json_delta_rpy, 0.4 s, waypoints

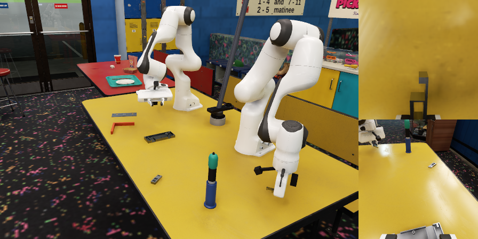R 419 -20 192, 22 89 -41, 97 -23 3, 44. L 233 737 41, -1 0 -100, -81 -58 1, 14. Camera 1015 1326 711, -45 -81 -39, -88 48 1

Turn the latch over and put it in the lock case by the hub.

{"right": {"position": {"x": 0.0, "y": 0.1, "z": 0.0}}, "left": {"position": {"x": 0.3, "y": 0.2, "z": 13.3}, "rotation": {"roll": -0.1, "pitch": 0.0, "yaw": 0.0}, "grip": 0.00}}
